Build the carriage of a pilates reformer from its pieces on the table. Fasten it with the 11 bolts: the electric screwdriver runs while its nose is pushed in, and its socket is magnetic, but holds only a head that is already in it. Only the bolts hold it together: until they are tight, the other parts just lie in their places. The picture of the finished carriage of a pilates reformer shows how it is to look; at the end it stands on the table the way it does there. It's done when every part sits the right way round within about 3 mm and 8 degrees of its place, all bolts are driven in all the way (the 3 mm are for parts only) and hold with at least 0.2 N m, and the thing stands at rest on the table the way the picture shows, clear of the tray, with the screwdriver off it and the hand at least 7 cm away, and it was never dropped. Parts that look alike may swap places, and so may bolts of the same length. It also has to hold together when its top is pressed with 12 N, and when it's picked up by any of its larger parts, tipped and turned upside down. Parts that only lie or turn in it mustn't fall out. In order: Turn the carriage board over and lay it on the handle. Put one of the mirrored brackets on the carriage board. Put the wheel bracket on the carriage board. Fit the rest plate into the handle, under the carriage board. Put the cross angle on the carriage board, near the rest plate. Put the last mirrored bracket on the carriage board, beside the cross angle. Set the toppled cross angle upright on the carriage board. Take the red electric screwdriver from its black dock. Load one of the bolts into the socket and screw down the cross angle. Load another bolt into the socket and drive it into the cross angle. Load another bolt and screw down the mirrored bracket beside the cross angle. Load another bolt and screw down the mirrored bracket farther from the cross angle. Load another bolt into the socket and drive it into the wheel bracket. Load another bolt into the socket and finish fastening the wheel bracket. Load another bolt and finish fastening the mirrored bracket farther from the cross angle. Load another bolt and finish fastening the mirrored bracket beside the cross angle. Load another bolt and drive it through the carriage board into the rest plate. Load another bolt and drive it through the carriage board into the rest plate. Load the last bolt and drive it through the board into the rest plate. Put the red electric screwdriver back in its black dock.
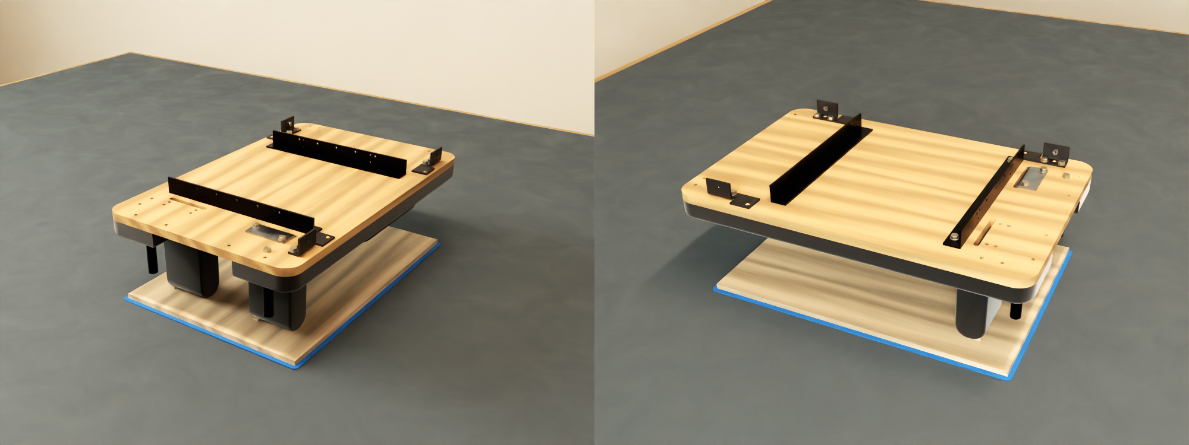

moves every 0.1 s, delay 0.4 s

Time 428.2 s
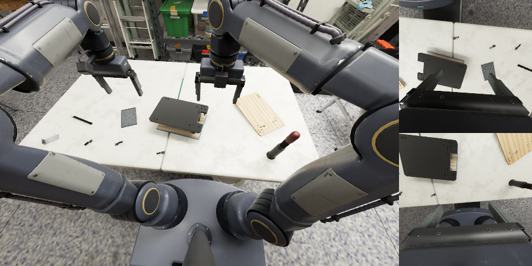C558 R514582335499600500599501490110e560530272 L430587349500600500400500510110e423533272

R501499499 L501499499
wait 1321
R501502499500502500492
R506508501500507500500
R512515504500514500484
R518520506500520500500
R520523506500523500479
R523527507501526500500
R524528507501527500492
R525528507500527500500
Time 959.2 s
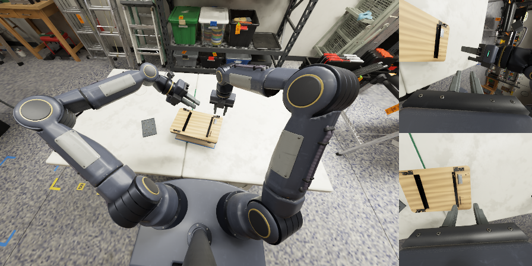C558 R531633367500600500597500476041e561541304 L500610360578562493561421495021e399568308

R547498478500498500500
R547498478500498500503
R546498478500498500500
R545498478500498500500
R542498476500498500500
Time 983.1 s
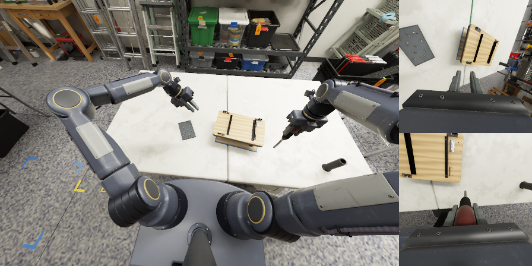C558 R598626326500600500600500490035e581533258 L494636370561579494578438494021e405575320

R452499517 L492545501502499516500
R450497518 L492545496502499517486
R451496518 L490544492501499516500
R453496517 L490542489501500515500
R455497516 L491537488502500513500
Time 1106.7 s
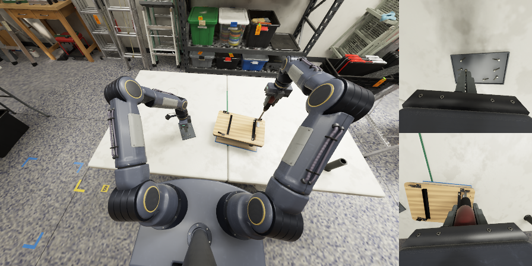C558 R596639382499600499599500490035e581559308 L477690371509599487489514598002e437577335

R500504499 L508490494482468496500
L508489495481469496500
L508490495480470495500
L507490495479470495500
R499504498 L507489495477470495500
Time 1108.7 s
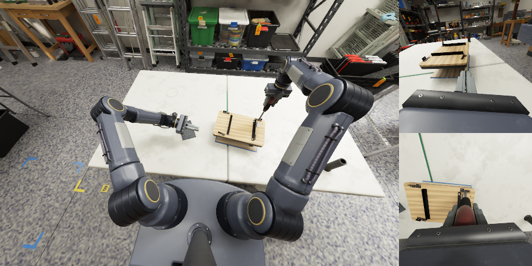C558 R596640382499600499599500490035e582559308 L499671362597518483481513403002e412597334

hold
R500504498
R500504498
R500502499
R500499499
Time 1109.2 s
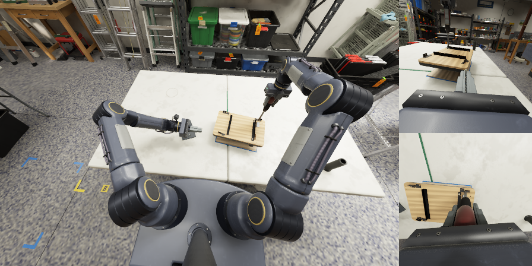C558 R596640382499600499599501490035e582559308 L502671360599510490489500401002e411602333

R494499499500500495500
R485500497501500488500
R476502497501500481500
R472505497502500477500
R471508497502500476500
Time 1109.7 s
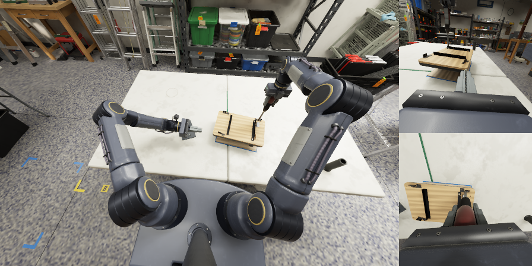C558 R596640382500600499599500490035e582559308 L502671360599510489489500401002e411602333

R474509497502500478500
R481507497501500483500
R490504497501500492500
R497496498 L501499499
R502487498500500502500
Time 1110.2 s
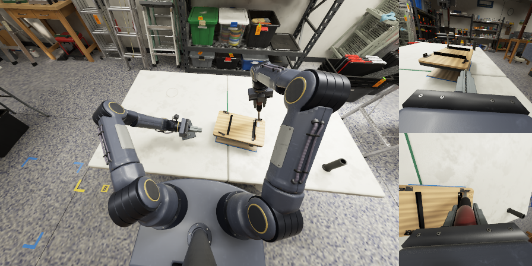C558 R582642381538592502592462489035e564553309 L503671360599510489489500401002e411602333

R504482499499500505500
R505484499499500507500
R500486498500500508500
R492487497500500508500
R480489494499500508500
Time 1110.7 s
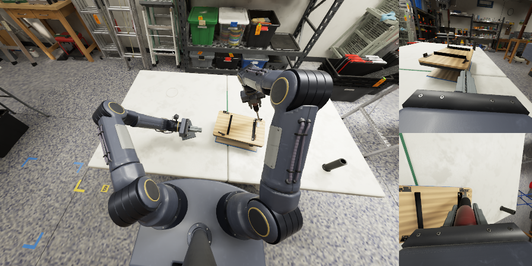C558 R579640380546589502588454489035e555552309 L502671360599510489489500401002e411602333

R468493491499500507500
R459495488500500507500
R454495488500500506500
R453495488499500506500
R452494487499500507500
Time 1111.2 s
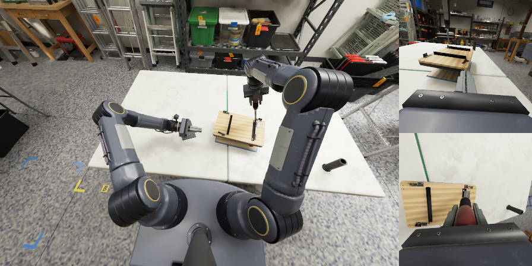C558 R574634379533594501594467489035e560549306 L502671360599510489489500401002e411602333

R452494487500500507500
R453493488500500506500
R453493489500500506500
R452494488499500507500
R453495488499500507500
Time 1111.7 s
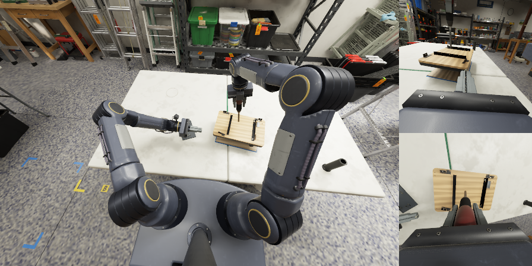C558 R549632373521598500597479490035e555546302 L502671360599510489489500401002e411602333

R454494488500500507500
R456495488500500506500
R456497489500500506500
R459497491500500506500
R465496492500500505500
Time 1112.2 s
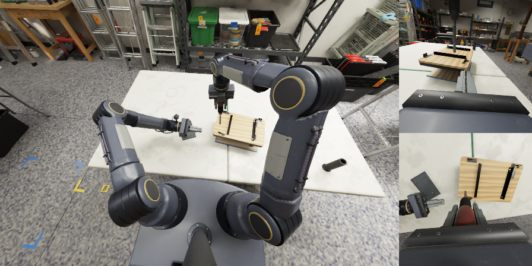C558 R524629367510600499599490490035e549544300 L502671360599510489489500401002e411602333

R478496494500500503500
R491498497500500502500
hold
hold
hold
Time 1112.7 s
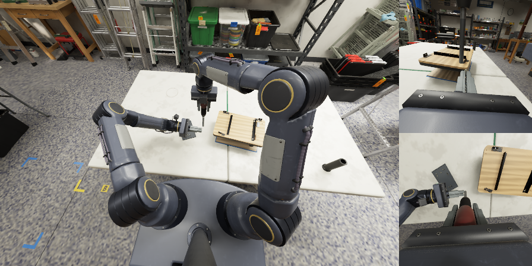C558 R503628363500600499599500490035e543545300 L503671360599510489489500401002e411602333

hold
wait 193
L500498501
L499495506
L498493508
L499493504
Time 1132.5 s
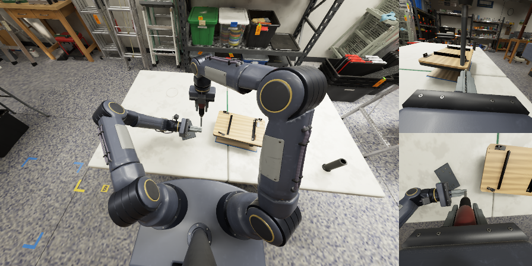C558 R501628363499600499599501490035e542545300 L502671360599510489489500401002e411602333

L500493500
L501493499
L501493499
L501493499
L501492499
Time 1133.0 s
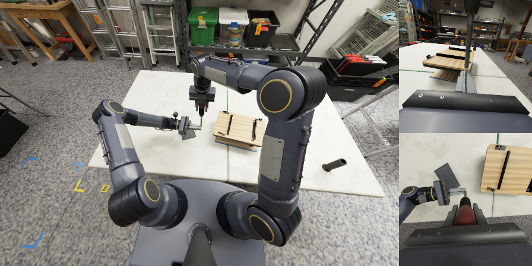C558 R501628363499600499599501490035e542545300 L502669363599510489489500401002e411601333

hold
L501495499
R501502498
hold
L501498499
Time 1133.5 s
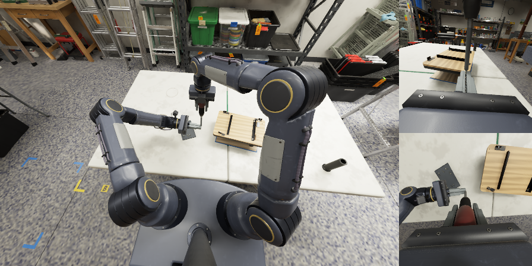C558 R501627363499600499599501490035e542545300 L502666363599511489489500401001e411598333

hold
L501499499
hold
hold
hold
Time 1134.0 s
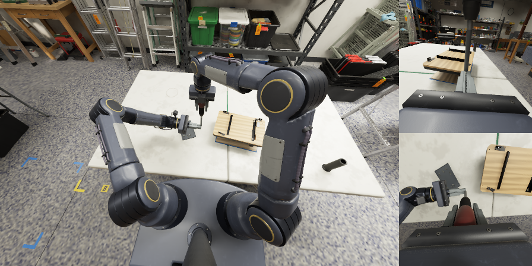C558 R501627363499600499599501490035e542544300 L502666363599511489489500401001e411598333

hold
hold
hold
hold
hold
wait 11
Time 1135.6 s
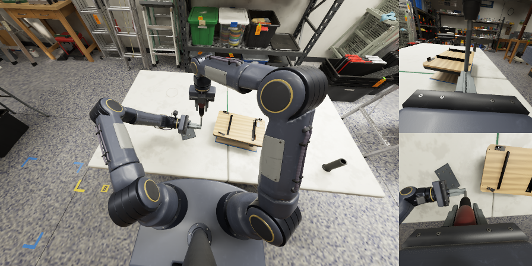C558 R501627363499600499599501490035e542544300 L502666363599511489489500401001e411598333

hold
hold
hold
hold
hold
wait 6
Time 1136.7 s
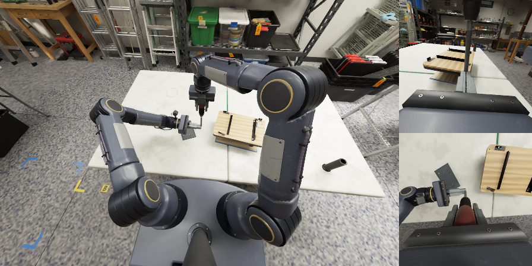C558 R501627363499600499599501490035e542544300 L502666363599511489489500401001e411598333

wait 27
L501499499500500499514
hold
hold
L500498499
hold
hold
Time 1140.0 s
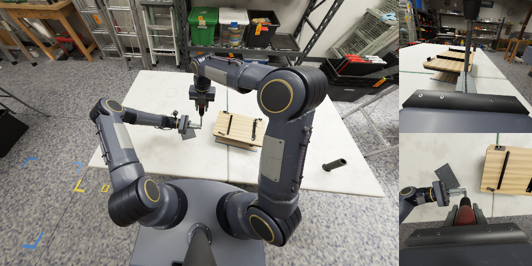C558 R501627363499600499599501490035e542544300 L502666363599510489489500401002e411599333

R502498500 L498500499
R504498500 L491499500
R510499502 L487498500
R519499504 L486498500
R530499507 L491499499501500502500
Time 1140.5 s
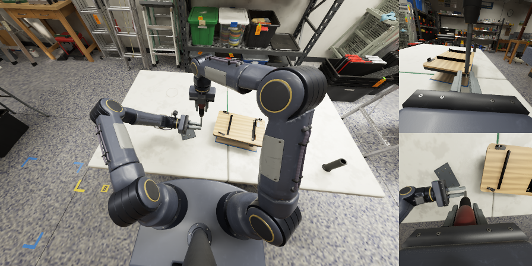C558 R501628363499600499599501490035e542545300 L502666363599510489489500401016e411599333

R540499510 L499500499502501505500
R546498512 L508500498503502509504
R548498512 L516500496504504514500
R547498511 L521501495506505519500
R547499510 L523502495507506523497
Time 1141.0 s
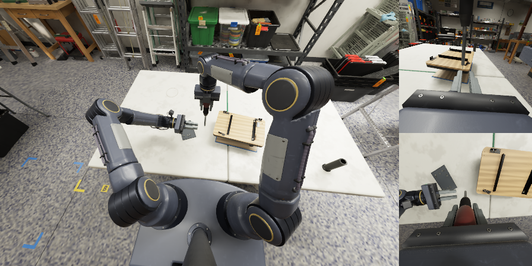C558 R507628364499600499599501490035e546544300 L496665364599510490489500401016e409597331

R547500510 L522502495508506525500
R546499511 L521501493508506525500
R545498512 L521500493508506525500
R544499512 L521500495509506525503
R544499512 L522499495509506525500
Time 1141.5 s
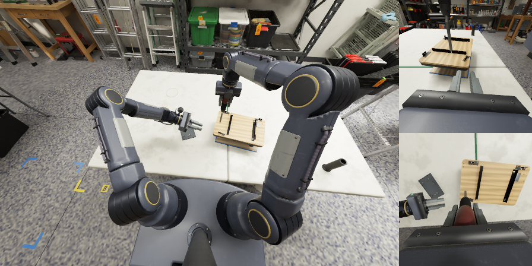C558 R533628371499600499599501490035e557545301 L504666362591539485481505402020e419583332

R544498512 L521499495508506525500
R541498510 L521498495508506525500
R533499507 L520498495508506525497
R522498505 L520497496509506525500
R510498502 L520496496509506525500
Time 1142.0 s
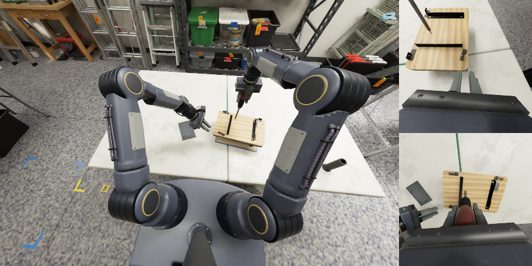C558 R557629378499600499599501490035e565548303 L515667359562577485467508406020e446563328

L518496496508506523500
L514497496506505519500
L509498497504503514500
L504498498
hold
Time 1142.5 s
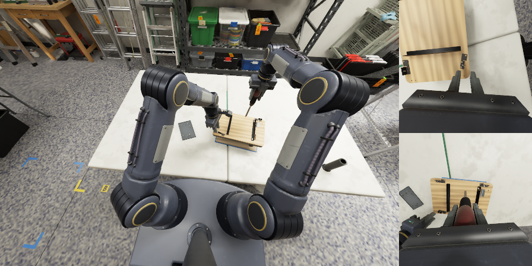C558 R572629382499600499599501490035e570552306 L526666358520598494454504411020e481555314

L498500499501500500500
hold
hold
hold
hold
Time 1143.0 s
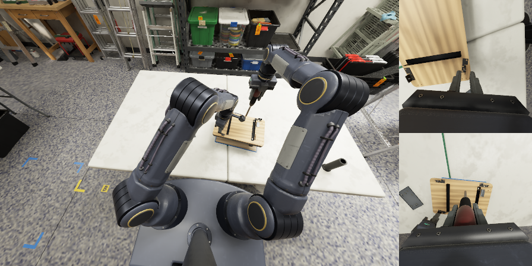C558 R572629383499600499599501490035e570552306 L530665357500600500450500414020e495558306

hold
hold
hold
hold
hold
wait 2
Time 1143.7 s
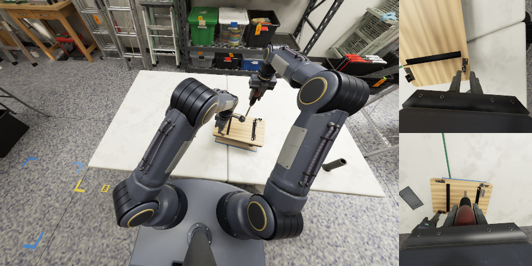C558 R572629383499600499599501490035e570552306 L530665357499600500450500414020e495558306

hold
hold
hold
hold
hold
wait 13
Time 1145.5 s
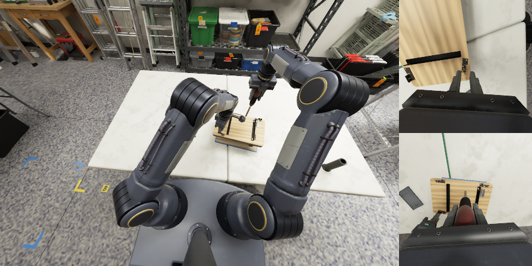C558 R572629383499600499599501490035e570552306 L530665357500600500450500414020e495558306

hold
hold
hold
hold
hold
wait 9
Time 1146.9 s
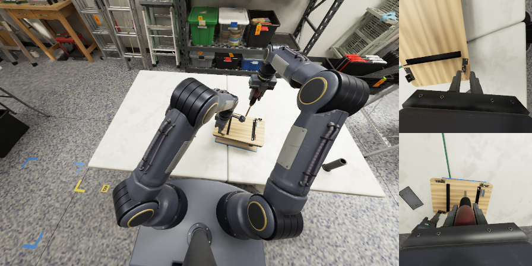C558 R572629383499600499599501490035e570552306 L530665357500600500450500414020e495558306

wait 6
L499501499
L499503500
L499506501
L499509501
L499510500
L499511499
L499511499
L499510499500500499500
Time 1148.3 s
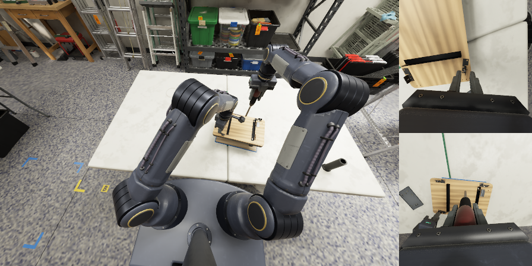C558 R572629383499600499599501490035e570552306 L530667358499600500450500414020e496559307

L499508499
L498506499
L499503499
hold
L499499499500500500480
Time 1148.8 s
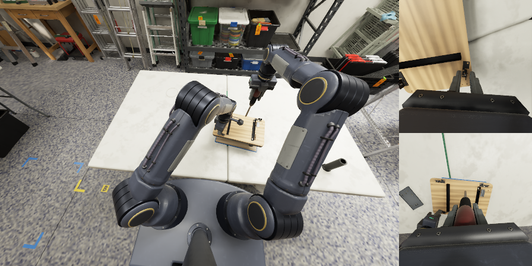C558 R572629383499600499599501490035e570552306 L530673358500600500450500414020e497562309

hold
hold
hold
hold
hold
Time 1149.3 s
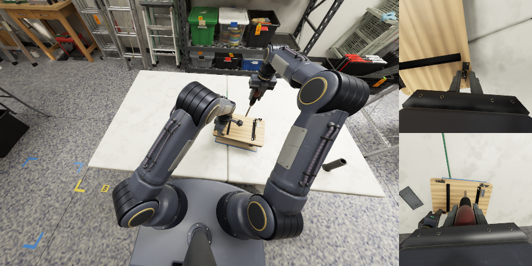C558 R572629383499600499599501490035e570552306 L530675358500600500450500414020e497563309

hold
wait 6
L500497499500498500500
L500495498500496500500
L499495496500492500500
L497495495500487500500
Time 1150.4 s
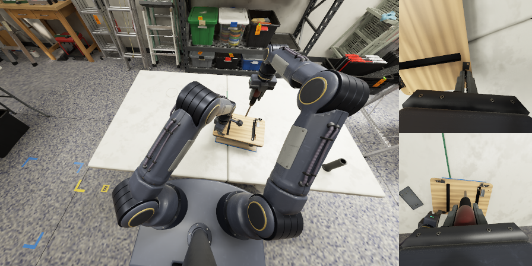C558 R572629383499600499599501490035e570552306 L530675358500600500450500414004e497563309

L498496494500486500500
L498498494500487500500
L499499496500492500500
hold
hold
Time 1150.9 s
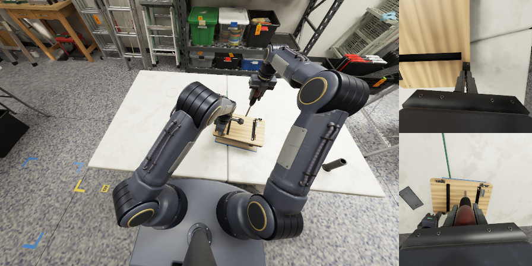C558 R572629383499600499599501490035e570552306 L530673357500600500460500408004e498561307

hold
hold
hold
hold
hold
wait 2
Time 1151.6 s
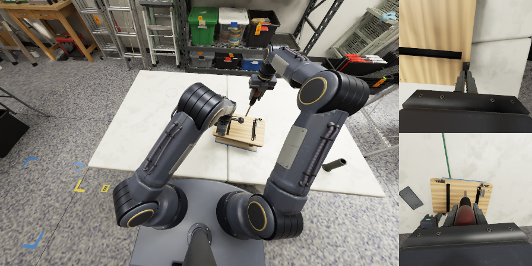C558 R572629383499600499599501490035e570552306 L530673355500600500472500404004e499561306

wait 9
L498501501
L497502502
L497503502
L499503500
L499502499
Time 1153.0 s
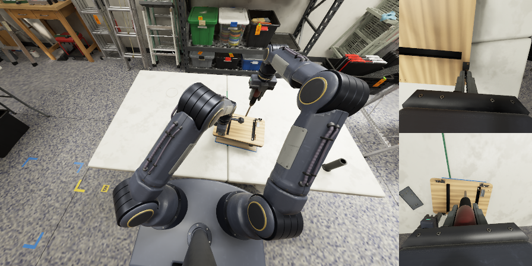C558 R572629383499600499599501490035e570552306 L530673355500600500472500404004e499561306

L499501499
hold
L499500499
hold
hold
